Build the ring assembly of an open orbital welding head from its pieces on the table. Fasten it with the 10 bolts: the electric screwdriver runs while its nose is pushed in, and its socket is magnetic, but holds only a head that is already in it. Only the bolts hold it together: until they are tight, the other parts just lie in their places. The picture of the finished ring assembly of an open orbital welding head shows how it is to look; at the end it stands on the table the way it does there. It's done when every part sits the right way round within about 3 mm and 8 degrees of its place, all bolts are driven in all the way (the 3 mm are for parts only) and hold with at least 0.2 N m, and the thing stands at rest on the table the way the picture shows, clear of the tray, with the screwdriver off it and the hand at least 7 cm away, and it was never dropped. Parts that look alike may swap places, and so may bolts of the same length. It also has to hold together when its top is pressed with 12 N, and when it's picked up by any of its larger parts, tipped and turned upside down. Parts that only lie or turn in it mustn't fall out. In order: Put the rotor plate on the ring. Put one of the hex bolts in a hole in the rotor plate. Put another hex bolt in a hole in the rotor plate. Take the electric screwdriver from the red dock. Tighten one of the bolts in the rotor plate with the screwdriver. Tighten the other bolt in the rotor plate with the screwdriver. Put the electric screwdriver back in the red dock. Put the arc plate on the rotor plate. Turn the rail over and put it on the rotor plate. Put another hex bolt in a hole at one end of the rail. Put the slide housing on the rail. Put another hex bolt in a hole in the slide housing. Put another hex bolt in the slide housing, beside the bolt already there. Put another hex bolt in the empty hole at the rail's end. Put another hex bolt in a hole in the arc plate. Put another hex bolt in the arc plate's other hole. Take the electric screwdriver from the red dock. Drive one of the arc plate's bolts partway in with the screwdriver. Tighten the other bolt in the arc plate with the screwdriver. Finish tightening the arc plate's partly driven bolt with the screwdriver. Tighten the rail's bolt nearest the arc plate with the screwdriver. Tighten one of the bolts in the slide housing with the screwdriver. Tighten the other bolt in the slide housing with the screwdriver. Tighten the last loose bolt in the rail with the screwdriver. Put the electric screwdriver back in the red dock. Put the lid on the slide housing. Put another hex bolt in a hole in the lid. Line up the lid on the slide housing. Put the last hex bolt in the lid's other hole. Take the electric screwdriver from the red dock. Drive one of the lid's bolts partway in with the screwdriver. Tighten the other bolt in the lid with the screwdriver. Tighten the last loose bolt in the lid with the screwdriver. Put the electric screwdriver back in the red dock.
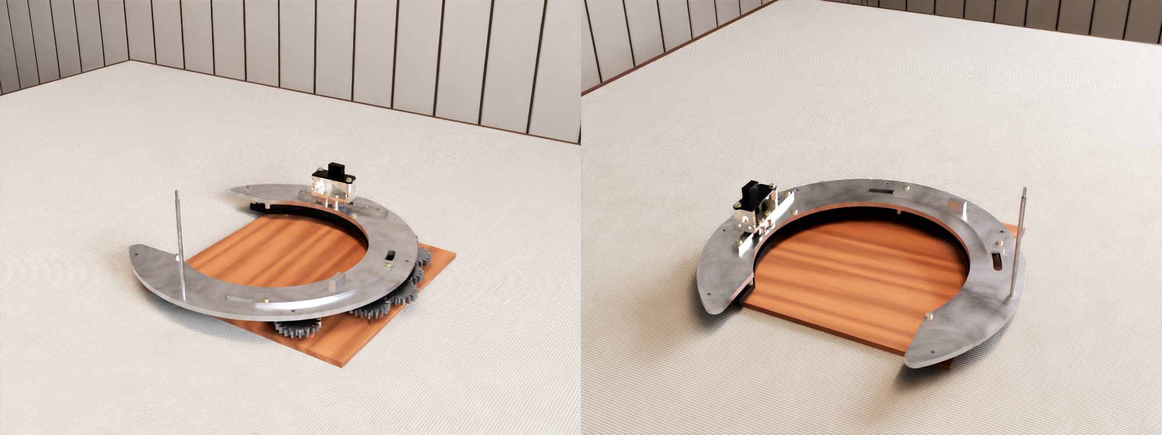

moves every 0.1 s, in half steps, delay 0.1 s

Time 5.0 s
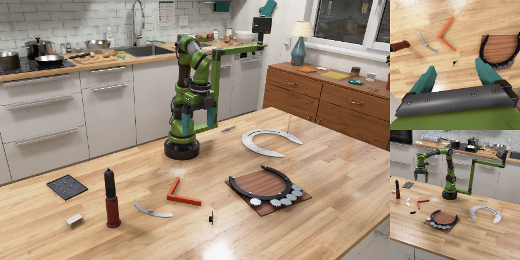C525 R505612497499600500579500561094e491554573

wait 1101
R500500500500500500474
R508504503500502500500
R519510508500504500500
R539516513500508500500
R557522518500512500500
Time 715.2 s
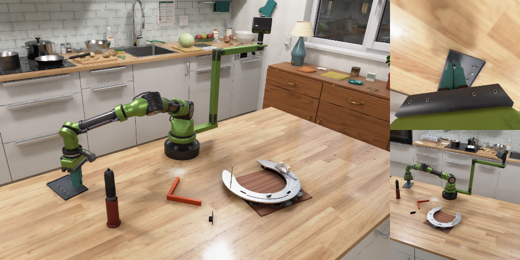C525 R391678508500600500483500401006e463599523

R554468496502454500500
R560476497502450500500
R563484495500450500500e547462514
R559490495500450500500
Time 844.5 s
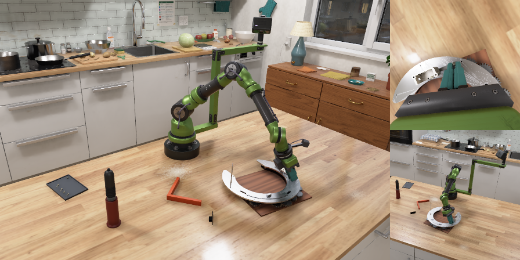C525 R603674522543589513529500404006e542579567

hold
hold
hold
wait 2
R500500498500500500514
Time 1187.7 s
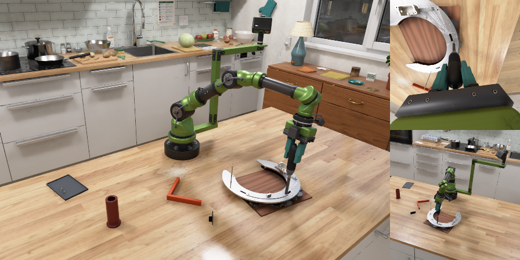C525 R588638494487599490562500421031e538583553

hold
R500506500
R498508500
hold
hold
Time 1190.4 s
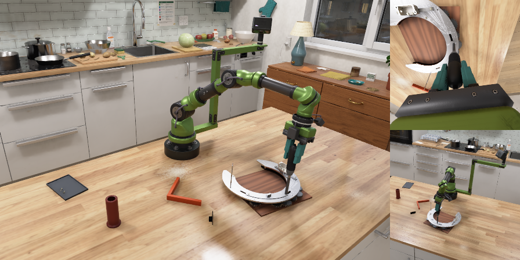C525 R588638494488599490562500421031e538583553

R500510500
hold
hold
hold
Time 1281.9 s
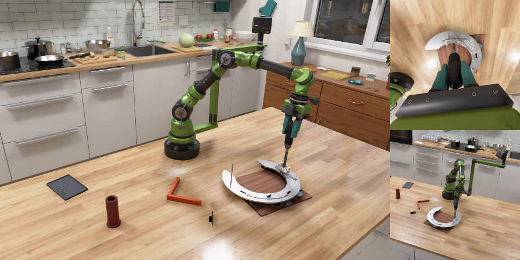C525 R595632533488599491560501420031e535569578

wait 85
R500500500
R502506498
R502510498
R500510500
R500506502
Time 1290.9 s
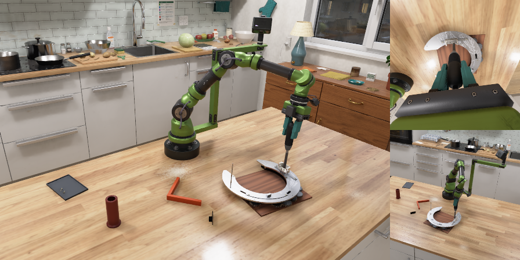C525 R595633533488599491560500420031e536570578

R500504502
R500504500
R500506500
R500508500
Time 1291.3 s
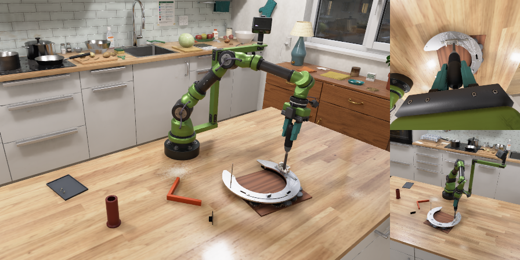C525 R595635533488599491560500420031e536570578

R500512500
R500512500
hold
R500510500
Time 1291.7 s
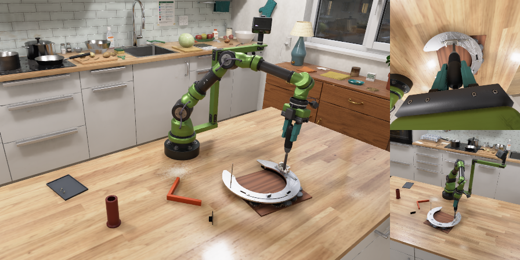C525 R595636533488599491560500420031e536570578

hold
R500510500
R500510500
R500512500
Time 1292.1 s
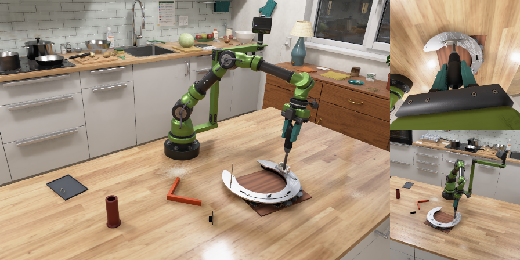C525 R595636533488599491560501420031e536570578

hold
hold
hold
R500512500
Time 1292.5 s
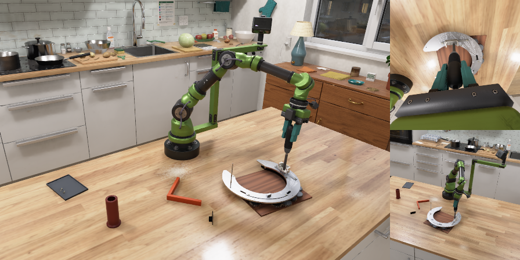C525 R595636533488599491560501420031e536570578

hold
R500510500
R500510500
R500512500
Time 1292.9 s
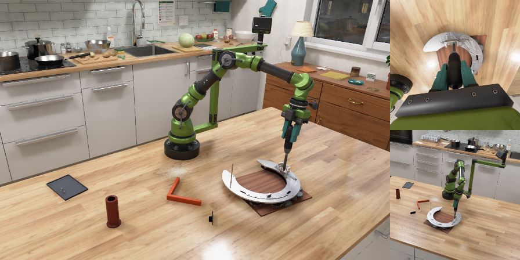C525 R595637533487599491560501420031e536570578

hold
hold
R500512500
hold
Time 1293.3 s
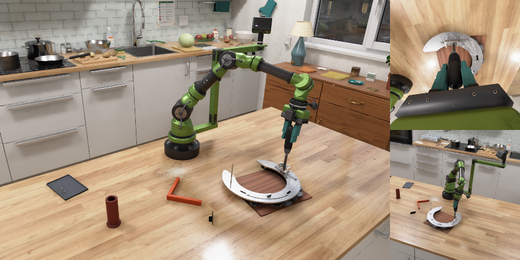C525 R595637533487599491560501420031e536570578

hold
hold
hold
hold
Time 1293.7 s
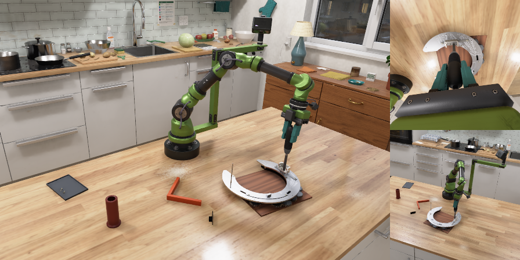C525 R595637533487599491560501420031e536570578

Re496498494
hold
hold
hold
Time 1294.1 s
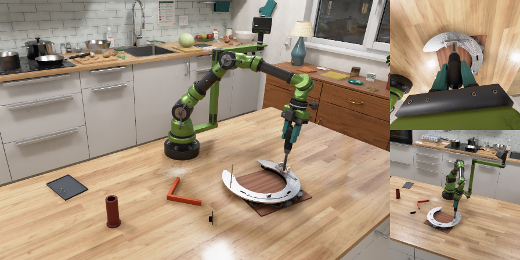C525 R595637533487599492560501420031e536570577

hold
R500512500
hold
R500510500
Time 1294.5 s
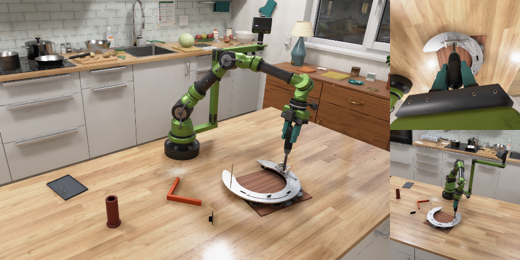C525 R595638533487599492560501420031e536570577

hold
R500512500
hold
hold
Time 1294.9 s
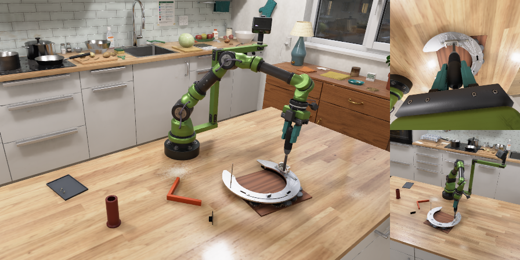C525 R595638533487599492560501420031e536570577

hold
hold
hold
hold
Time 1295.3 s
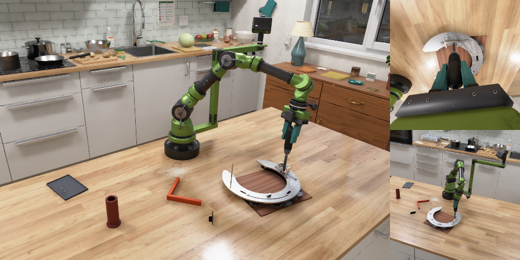C525 R595638533488599491561501420030e536570577

hold
hold
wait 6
R500506500
R500500500
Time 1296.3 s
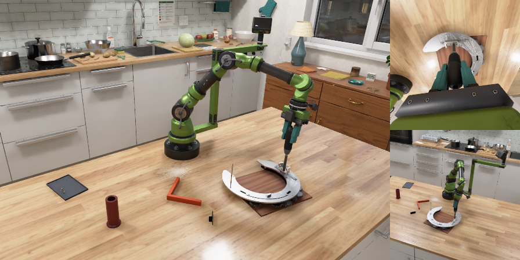C525 R595638533487599492560501420030e536570577

R500488500
R500476500
R500458500
R500446502
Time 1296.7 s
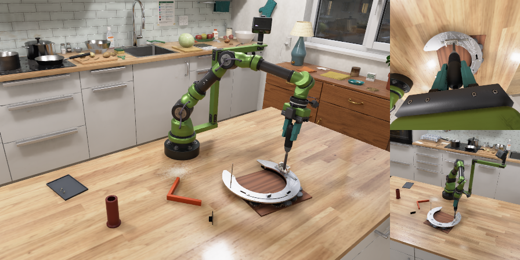C525 R595634533488599491560501420030e535570577

R495450510
R488462519498500500500
R490492519
R497526510
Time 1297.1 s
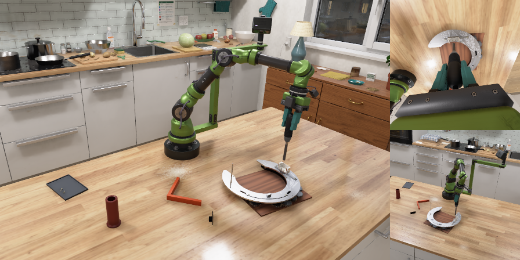C525 R594625536488599490560499420030e533568578

R500540502
R500534500
R500522500
R500512500
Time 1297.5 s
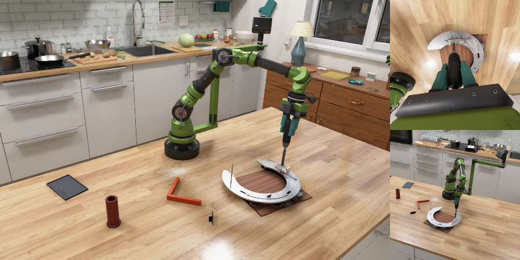C525 R594632536488599491560500420030e533567579

R500506500
hold
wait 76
R500500500
R498504500
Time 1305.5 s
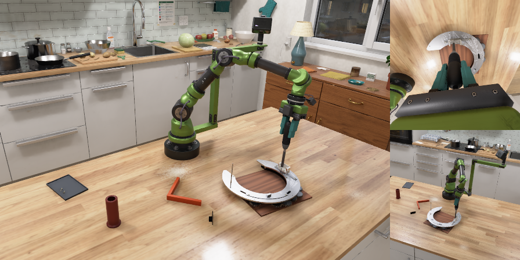C525 R594634536488599491560500420030e533567579

R498508500
R498510500
R500510500
R500508500
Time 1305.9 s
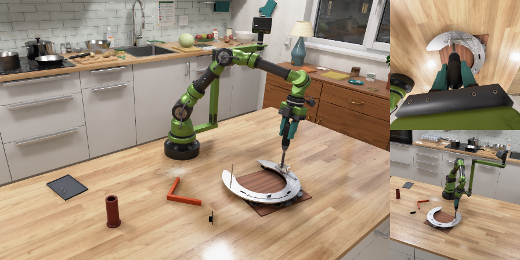C525 R593636536488599491560500420030e533567579

R500508502
R500510502
hold
R500508500
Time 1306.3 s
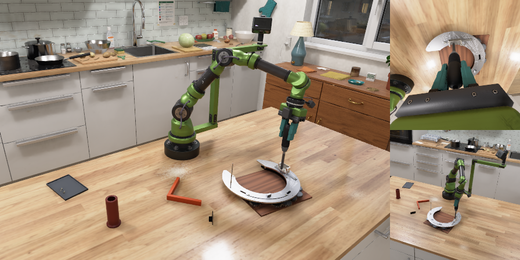C525 R593637536488599490560499420030e533568579

hold
R500508498
R498510502
hold
